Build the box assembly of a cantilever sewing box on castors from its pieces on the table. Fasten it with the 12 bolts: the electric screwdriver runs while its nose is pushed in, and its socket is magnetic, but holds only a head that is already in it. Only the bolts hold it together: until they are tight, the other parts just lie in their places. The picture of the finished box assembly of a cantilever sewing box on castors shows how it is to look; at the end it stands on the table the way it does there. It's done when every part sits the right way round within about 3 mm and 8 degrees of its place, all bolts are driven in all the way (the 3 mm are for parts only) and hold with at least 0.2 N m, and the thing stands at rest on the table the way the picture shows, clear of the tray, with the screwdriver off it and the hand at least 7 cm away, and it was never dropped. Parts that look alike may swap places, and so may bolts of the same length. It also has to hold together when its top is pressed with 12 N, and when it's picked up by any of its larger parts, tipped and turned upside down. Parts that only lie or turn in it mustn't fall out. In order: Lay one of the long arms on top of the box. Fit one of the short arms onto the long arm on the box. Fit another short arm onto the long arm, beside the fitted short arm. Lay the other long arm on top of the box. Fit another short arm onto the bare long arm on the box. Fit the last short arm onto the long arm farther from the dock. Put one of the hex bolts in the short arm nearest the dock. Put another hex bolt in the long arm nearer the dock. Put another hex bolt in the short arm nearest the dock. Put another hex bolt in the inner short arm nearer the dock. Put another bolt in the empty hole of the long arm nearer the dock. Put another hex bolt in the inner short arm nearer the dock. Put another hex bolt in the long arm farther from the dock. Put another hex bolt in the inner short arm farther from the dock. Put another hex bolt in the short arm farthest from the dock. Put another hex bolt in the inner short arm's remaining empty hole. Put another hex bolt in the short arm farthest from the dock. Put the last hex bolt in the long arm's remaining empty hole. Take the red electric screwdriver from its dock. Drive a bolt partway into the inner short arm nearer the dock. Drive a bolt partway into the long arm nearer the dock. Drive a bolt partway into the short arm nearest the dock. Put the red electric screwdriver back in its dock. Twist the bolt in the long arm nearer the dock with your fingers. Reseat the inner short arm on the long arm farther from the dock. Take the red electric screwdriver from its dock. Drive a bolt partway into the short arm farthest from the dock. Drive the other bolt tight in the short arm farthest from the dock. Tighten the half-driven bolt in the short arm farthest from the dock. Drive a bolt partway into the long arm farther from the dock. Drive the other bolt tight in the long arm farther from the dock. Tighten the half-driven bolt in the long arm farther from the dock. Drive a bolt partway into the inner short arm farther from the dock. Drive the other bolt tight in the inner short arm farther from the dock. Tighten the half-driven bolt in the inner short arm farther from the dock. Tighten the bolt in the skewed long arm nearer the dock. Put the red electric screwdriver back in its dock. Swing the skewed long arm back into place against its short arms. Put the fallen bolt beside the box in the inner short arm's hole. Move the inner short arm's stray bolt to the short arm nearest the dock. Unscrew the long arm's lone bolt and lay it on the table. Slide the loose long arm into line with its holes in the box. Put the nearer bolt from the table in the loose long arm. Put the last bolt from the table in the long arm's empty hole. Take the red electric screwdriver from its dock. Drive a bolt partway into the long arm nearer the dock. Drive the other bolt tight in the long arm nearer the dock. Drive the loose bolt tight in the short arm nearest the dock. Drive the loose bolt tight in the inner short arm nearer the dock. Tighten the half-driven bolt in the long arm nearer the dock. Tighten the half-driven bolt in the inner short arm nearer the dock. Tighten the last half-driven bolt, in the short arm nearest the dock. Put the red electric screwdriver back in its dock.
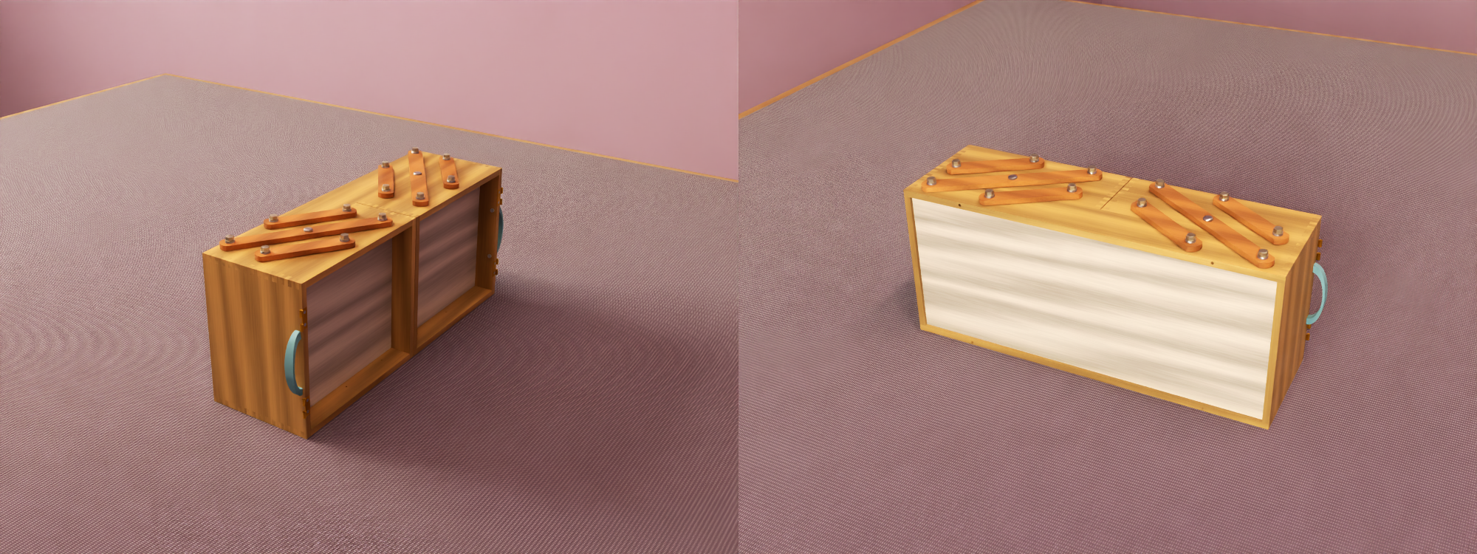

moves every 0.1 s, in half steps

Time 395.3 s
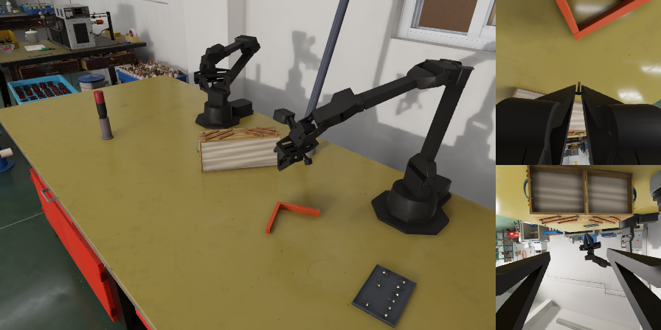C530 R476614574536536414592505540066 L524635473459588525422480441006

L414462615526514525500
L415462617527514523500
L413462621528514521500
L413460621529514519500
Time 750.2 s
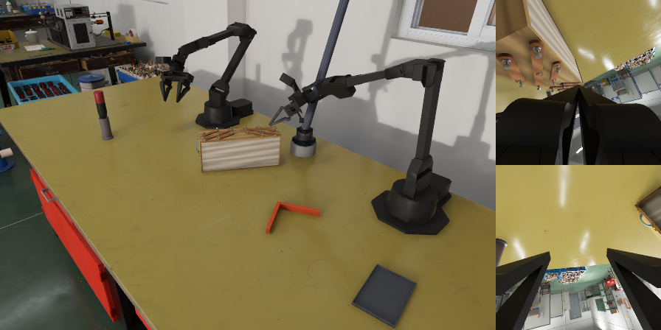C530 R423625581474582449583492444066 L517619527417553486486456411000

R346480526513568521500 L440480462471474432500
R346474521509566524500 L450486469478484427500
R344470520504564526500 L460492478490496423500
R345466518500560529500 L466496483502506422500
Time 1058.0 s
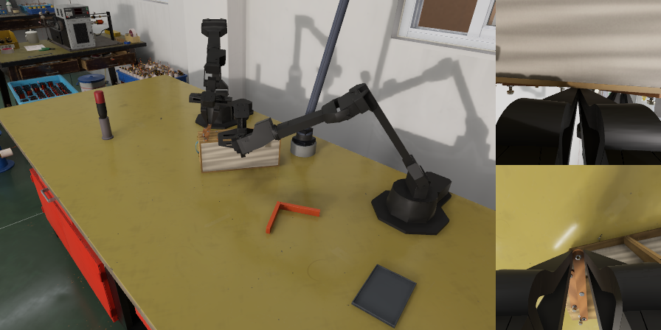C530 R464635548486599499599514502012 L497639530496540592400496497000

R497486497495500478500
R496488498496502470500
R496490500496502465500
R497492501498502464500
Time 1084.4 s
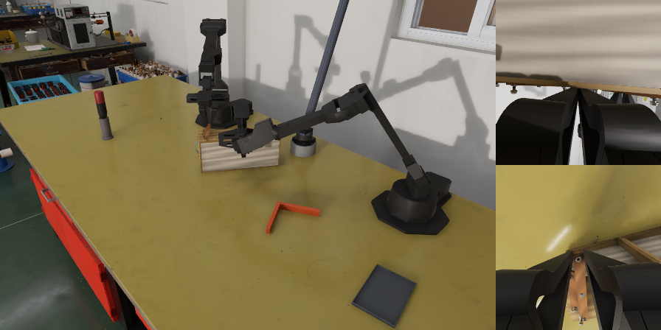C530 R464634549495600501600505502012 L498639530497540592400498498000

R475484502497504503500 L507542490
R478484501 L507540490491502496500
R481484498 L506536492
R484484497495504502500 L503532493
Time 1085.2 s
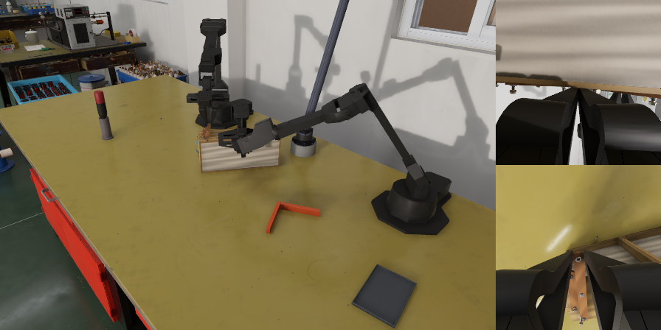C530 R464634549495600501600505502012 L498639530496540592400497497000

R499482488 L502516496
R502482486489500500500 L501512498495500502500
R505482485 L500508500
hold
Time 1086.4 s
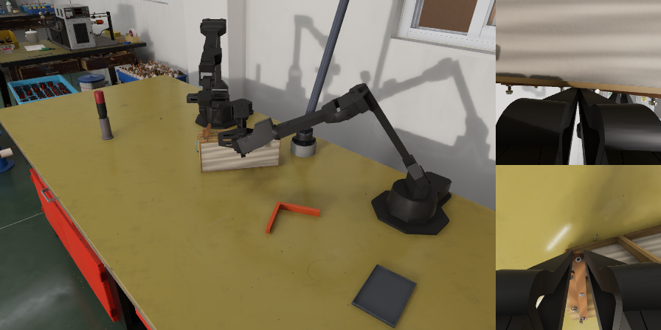C530 R465634549495600500600505502012 L497638530496540592400497497000

hold
hold
hold
hold
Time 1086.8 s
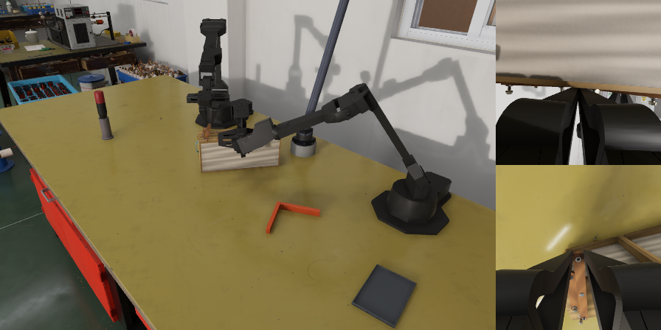C530 R465634549495600500600505502012 L497638530496540592400497497000

hold
hold
hold
hold
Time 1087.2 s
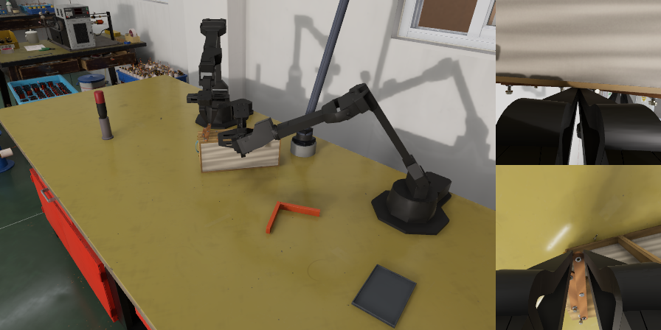C530 R465634549495600500600505502012 L497638530496540592400497497000

hold
hold
hold
hold
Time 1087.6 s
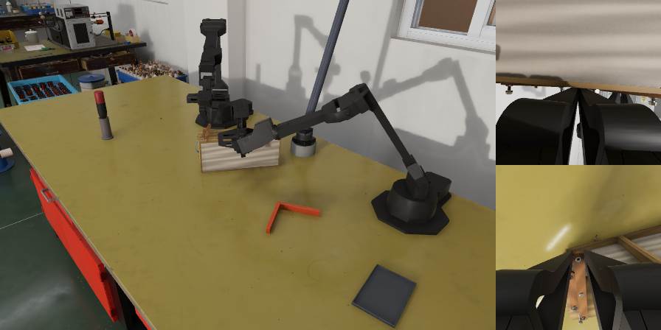C530 R465634549495600500600505502012 L497638530496540592400497497000

hold
hold
hold
hold
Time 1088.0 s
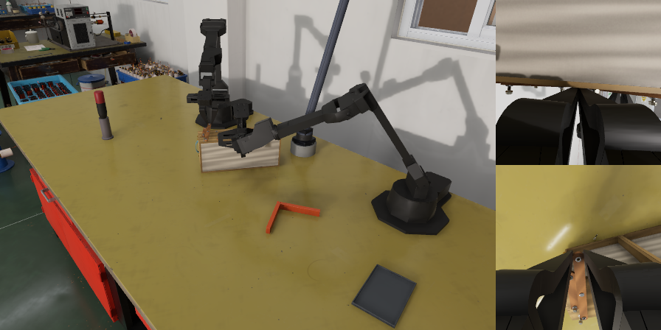C530 R465634549495600500600505502012 L497638530496540592400497497000

hold
hold
hold
hold
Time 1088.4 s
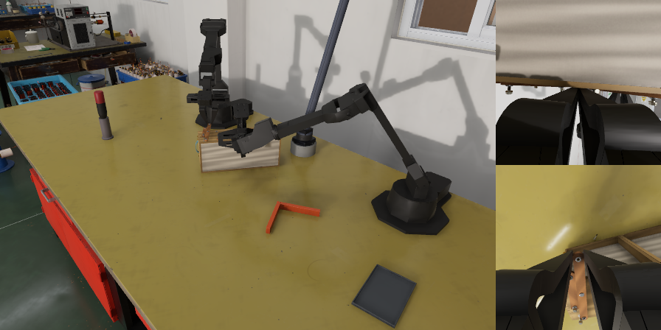C530 R465634549495600500600505502012 L497638530496540592400497497000

hold
hold
hold
hold
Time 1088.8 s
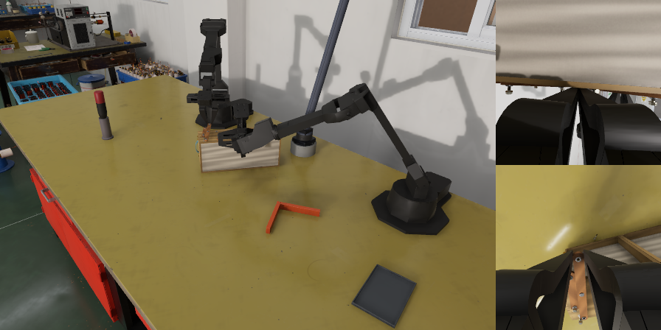C530 R465634549495600500600505502012 L497638530496540592400497497000

hold
hold
hold
hold
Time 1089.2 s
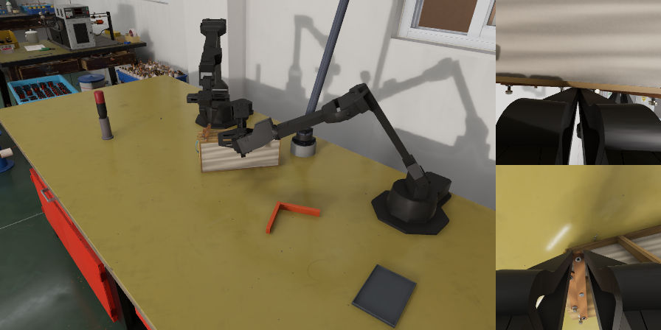C530 R465634549495600500600505502012 L497638530496540592400497497000

hold
hold
hold
hold
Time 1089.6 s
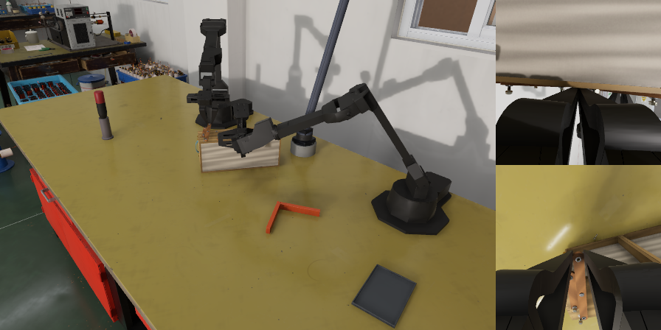C530 R465634549495600500600505502012 L497638530496540592400497497000

hold
hold
hold
hold
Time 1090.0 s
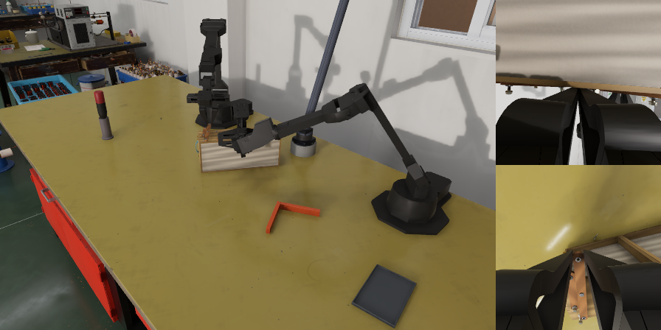C530 R465634549495600500600505502012 L497638530496540592400497497000

hold
hold
hold
hold
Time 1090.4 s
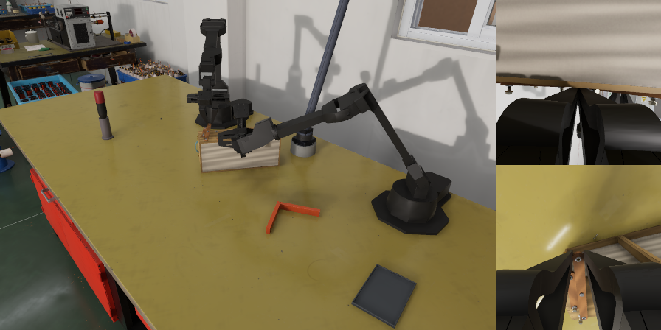C530 R465634549495600500600505502012 L497638530496540592400497497000

hold
hold
hold
hold
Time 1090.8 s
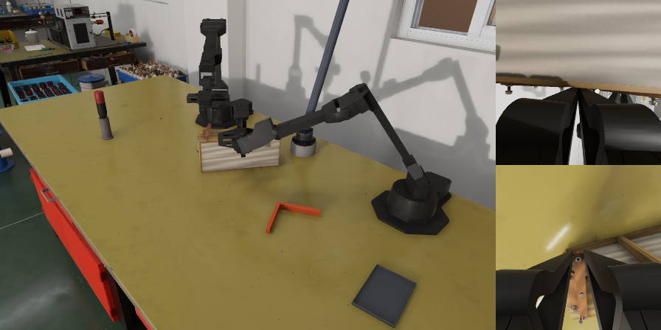C530 R465634549495600499600505502012 L497638530496540592400497497000

hold
hold
hold
hold
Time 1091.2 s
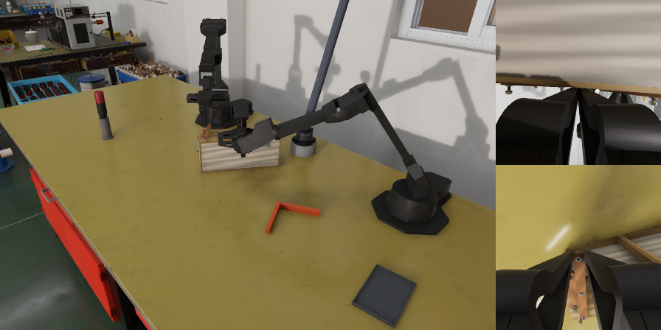C530 R465634549495600499600505502012 L497638530496540592400497497000

hold
hold
hold
hold
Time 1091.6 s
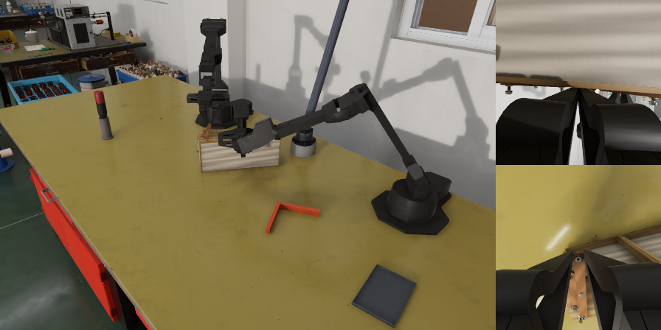C530 R465634549495600499600505502012 L497638530496540592400497497000

hold
hold
R502482490
hold
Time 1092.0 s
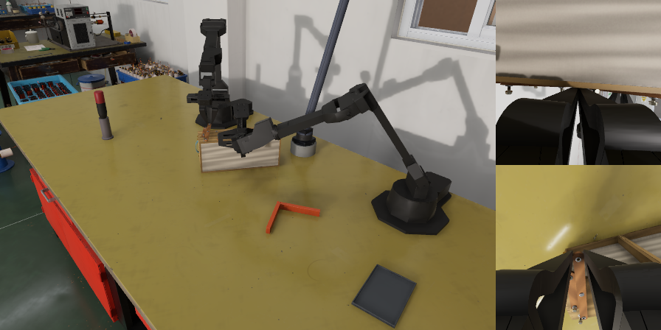C530 R465634549495600499600505502012 L497638530496540592400497497000

hold
hold
hold
R503482493
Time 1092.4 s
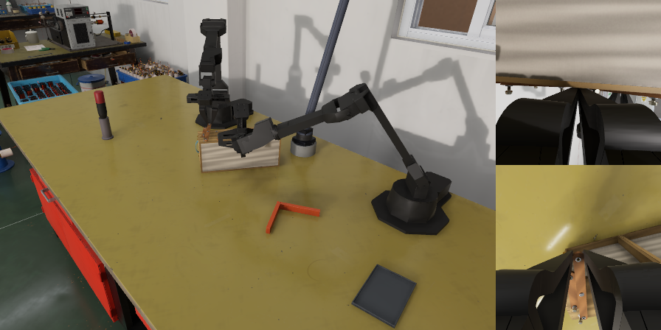C530 R465634549495600499600505502012 L497638530496540592400497497000

R504482495
R506486496494500499500
R508492497496500500500
R511494496
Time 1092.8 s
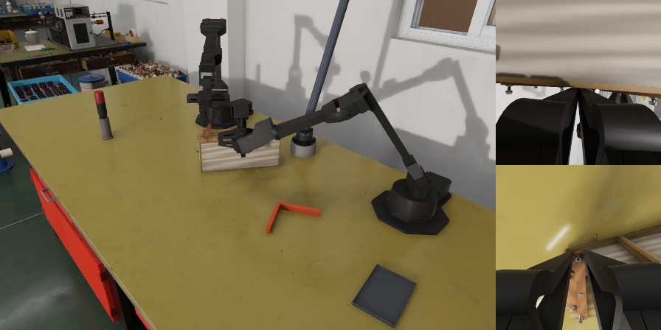C530 R465634549495600500600505502012 L497638530496540592400497497000

R513496495
R513496495
R513496495
hold
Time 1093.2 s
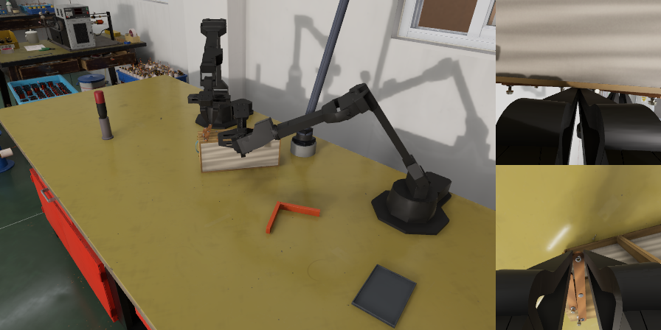C530 R465635549495600499600505501012 L497639530496540592400497497000

hold
hold
hold
hold
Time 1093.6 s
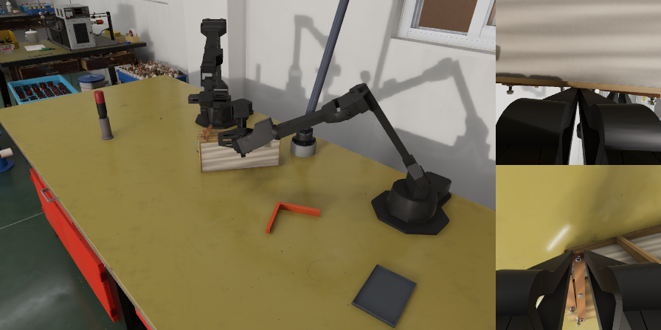C530 R466635549495600499600505501012 L497639530496540592400497497000

hold
hold
hold
R510492493496498498514
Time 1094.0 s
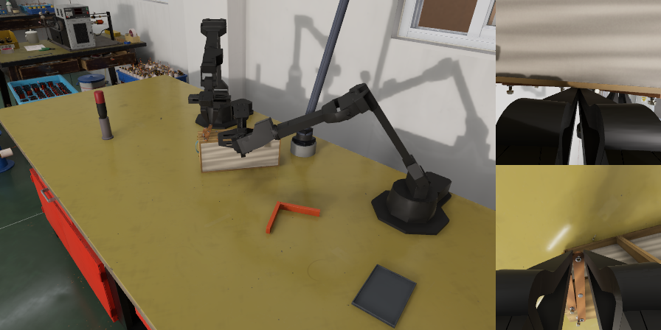C530 R466635549495600499600505501012 L497639530496540592400497497000

R510492493496498498510
hold
hold
R503488493
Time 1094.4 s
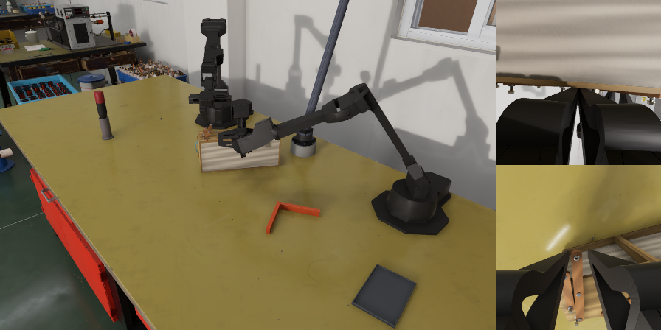C530 R466635549495600499600505501022 L497639530496540592400497497000

R501478494493500501500
R497466492
R498458490491502500500
R497448488491506500500
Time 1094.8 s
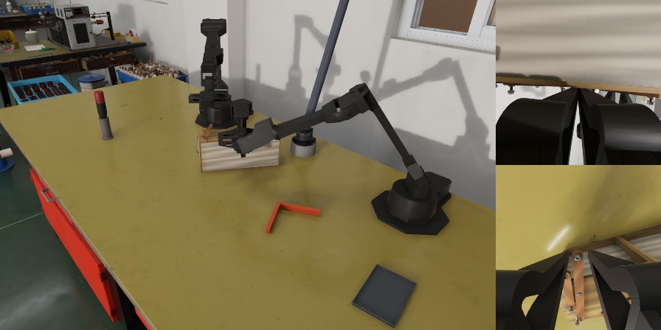C530 R466634549495600500600505501022 L497639530496540592400497497000

R496446485491512500500
R493448482492524499490
R493452477492538499500
R491460472492554499500
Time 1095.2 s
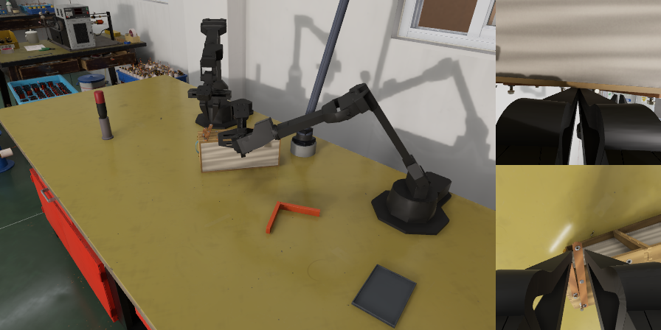C530 R466630548495600500600505494014 L497639530496540592400497497000

R491468465492568499500
R491476461492578499500
R493478457492584499500
R493478457492586499500
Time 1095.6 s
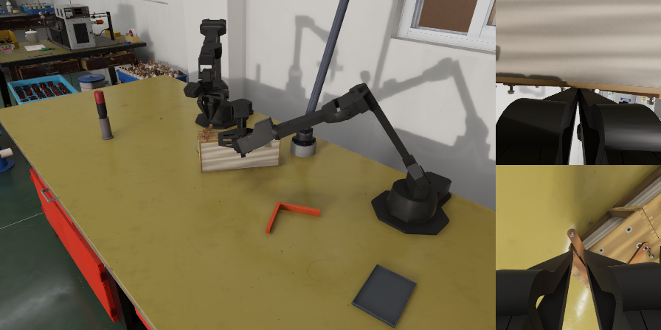C530 R465626543495600500587504451012 L497639530496540592400497497000

R494478456492588499500
R492480455492588499500
R493482453492588499500
R491484452492588499500
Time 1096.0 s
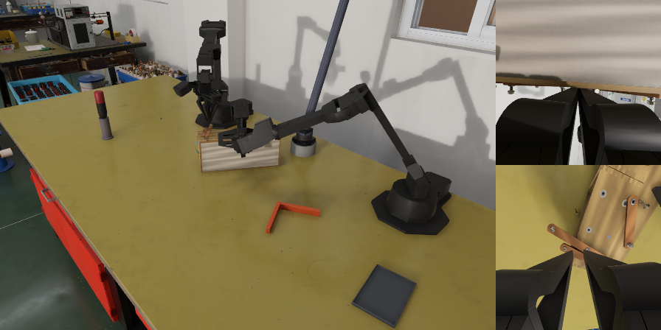C530 R465626537495600501553503415012 L497639530496540592400497497000

R491484452492588499500
R493484453492588499500
R493488453492588499500
R493490451492588499500
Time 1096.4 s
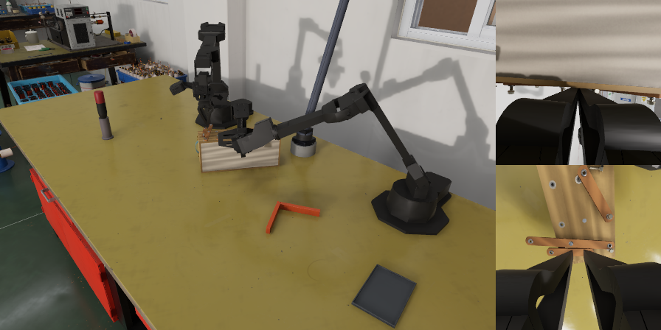C530 R464626531495600501505501400012 L497639530496540592400497497000

R493490451490590498500
R493488453490588498500
R492488455490586498500
R492488459492580499500
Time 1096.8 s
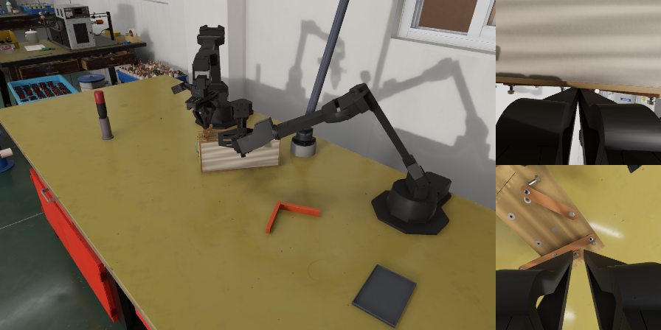C530 R464626525496600501462499408012 L497639530496540592400497497000

R492486464493570497500
R492486468494556499500
R492484474494542499500
R494484480494528499500
